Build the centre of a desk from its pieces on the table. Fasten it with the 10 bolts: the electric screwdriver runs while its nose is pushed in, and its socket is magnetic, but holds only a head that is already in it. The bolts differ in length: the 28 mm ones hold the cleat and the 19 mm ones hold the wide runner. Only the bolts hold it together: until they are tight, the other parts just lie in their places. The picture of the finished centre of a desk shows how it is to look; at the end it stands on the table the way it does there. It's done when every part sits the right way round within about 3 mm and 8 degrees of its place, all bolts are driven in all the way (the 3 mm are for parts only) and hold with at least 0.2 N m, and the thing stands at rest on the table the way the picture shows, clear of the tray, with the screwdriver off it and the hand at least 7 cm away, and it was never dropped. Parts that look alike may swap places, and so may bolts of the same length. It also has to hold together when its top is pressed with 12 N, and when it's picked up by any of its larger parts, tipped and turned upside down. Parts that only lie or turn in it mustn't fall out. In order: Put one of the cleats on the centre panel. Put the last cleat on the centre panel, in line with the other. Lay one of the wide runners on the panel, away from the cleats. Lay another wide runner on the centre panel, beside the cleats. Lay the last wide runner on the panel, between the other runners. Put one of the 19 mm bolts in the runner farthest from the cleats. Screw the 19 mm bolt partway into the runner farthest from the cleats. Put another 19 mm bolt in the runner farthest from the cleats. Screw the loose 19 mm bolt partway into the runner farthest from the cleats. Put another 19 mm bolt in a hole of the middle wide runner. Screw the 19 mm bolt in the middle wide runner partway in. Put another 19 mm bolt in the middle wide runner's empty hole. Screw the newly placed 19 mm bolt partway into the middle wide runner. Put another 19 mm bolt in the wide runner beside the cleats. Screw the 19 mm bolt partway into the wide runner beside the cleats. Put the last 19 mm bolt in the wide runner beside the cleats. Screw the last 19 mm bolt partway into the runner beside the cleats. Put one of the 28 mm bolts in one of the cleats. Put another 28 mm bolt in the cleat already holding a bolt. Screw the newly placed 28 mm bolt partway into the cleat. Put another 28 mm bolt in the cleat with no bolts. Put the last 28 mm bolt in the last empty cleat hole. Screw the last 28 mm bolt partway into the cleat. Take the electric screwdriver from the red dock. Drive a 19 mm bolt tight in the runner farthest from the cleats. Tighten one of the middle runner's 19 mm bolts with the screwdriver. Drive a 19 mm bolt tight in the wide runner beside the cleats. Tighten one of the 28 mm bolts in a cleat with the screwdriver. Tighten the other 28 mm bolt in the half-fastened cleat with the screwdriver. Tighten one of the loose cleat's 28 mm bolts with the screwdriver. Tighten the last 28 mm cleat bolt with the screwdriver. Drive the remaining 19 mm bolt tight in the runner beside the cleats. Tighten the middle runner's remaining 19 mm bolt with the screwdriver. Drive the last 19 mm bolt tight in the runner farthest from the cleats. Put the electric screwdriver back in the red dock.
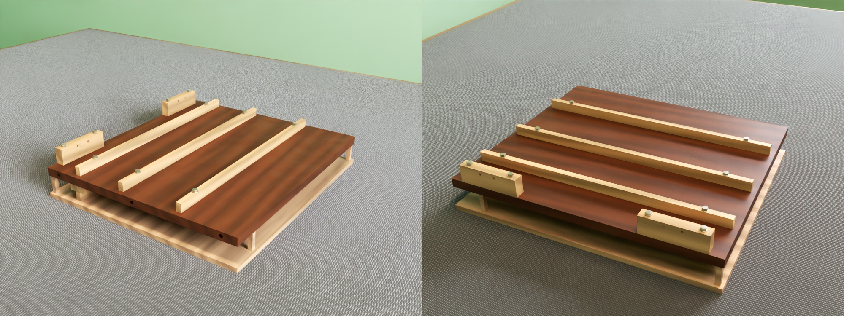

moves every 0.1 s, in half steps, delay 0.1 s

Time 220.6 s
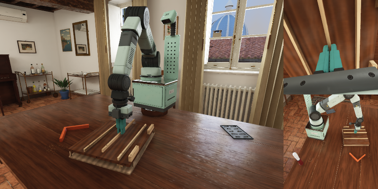C514 R472586412500600501593501464005e491457448

R500510500
R500506500
R500504500
hold
hold
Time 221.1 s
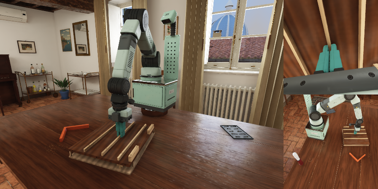C514 R472589412500600501593501464005e491460447

R499500498
hold
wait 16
R501502502
hold
R501502502
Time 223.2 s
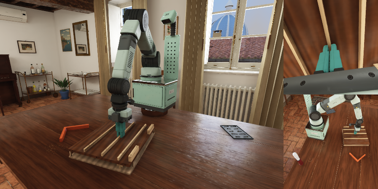C514 R472590412500600501593501464005e490460447

hold
hold
hold
hold
R500500500500500500518
hold
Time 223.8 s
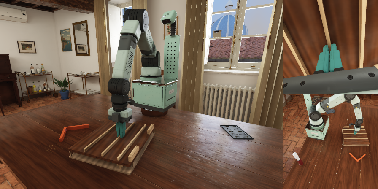C514 R472590412500600501593501464005e490460447

hold
hold
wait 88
R500496500
R500492500
R506482500500498500500
